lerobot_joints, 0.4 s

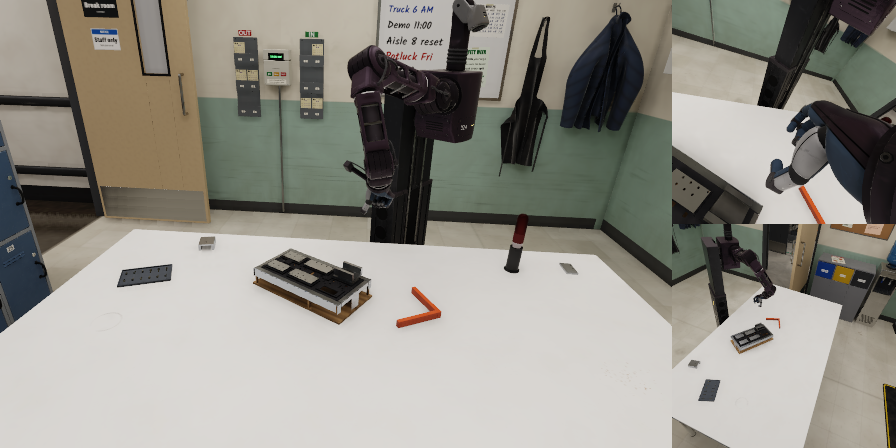R joints 14 112 -73 95 -42 72 44, 100 -484 245, -30 -8 -95, -21 98 -1, 27, tips 13 12 91, 13 66 91, 5 37 62, -8 34 56, -17 32 50. Torso joints 777. Base. Camera 758 -1315 671, -63 67 -41, 72 69 2
{"j1.pos": 13.6, "j2.pos": 112.2, "j3.pos": -73.1, "j4.pos": 95.1, "j5.pos": -42.0, "j6.pos": 72.4, "j7.pos": 44.3, "grip.pos": 34, "thumb_x.pos": 12.6, "thumb_y.pos": 11.5, "thumb_z.pos": 91.0, "index_x.pos": 13.3, "index_y.pos": 66.4, "index_z.pos": 91.1, "middle_x.pos": 5.3, "middle_y.pos": 36.6, "middle_z.pos": 62.0, "ring_x.pos": -8.1, "ring_y.pos": 33.8, "ring_z.pos": 55.6, "little_x.pos": -17.4, "little_y.pos": 32.5, "little_z.pos": 49.8, "t1.pos": 777.4, "forward.pos": 0.0, "left.pos": 0.0, "turn_left.pos": 0.0}

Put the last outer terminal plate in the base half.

{"j1.pos": 13.6, "j2.pos": 112.2, "j3.pos": -73.3, "j4.pos": 94.9, "j5.pos": -41.9, "j6.pos": 72.4, "j7.pos": 44.1, "grip.pos": 34, "thumb_x.pos": 12.5, "thumb_y.pos": 11.3, "thumb_z.pos": 91.0, "index_x.pos": 12.9, "index_y.pos": 65.7, "index_z.pos": 91.1, "middle_x.pos": 5.3, "middle_y.pos": 37.1, "middle_z.pos": 62.2, "ring_x.pos": -8.1, "ring_y.pos": 33.9, "ring_z.pos": 55.1, "little_x.pos": -17.2, "little_y.pos": 32.4, "little_z.pos": 49.7, "t1.pos": 777.4, "forward.pos": 76.1, "left.pos": 96.9, "turn_left.pos": 2.1}
